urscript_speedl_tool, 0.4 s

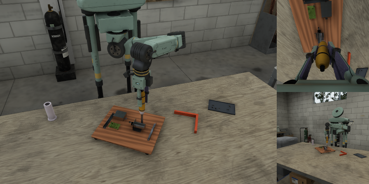R 7 587 751, 0 100 0, 43 0 90, 29. Base. Camera 779, -1 58 81, 100 1 0

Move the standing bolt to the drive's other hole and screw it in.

speedl(in_tool([-0.002, 0.002, 0.009, 0.00, 0.00, 0.00]), a=5)
rq_move(255)
set_base([0.000, 0.000, 0.000])
